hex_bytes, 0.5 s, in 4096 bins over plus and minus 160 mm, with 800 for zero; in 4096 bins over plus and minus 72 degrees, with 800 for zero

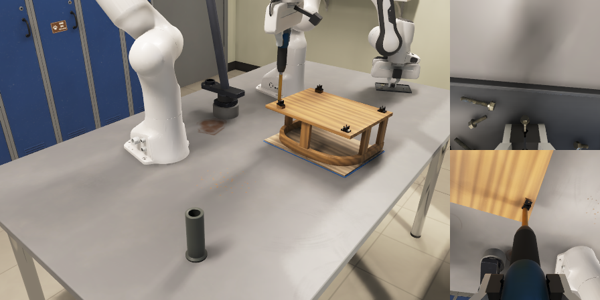R 171 277 1192, 1 100 -1, -50 0 -87, 34. L 755 604 1739, 0 100 0, 99 0 -16, 2. Camera 620, 0 47 88, 100 0 0

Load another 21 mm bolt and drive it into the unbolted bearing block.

800800800800800800FF2800800800800800800FF0
